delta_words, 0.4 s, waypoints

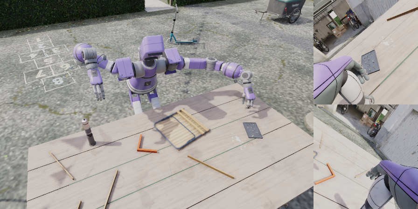R -333 682 928, 0 100 0, 34 0 -94, 96, tips 15 -12 123, 21 106 124, 4 106 125, -13 107 122. L 659 968 1137, -1 100 0, -22 0 97, 38, tips 15 -21 124, 24 -73 125, 7 -73 125, -10 -40 66. Base. Camera 1063, -1 64 76, 100 1 0

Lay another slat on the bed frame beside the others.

R right 0 L left 1 close 1t500500500i500501500m500501500r500500500 B505519389
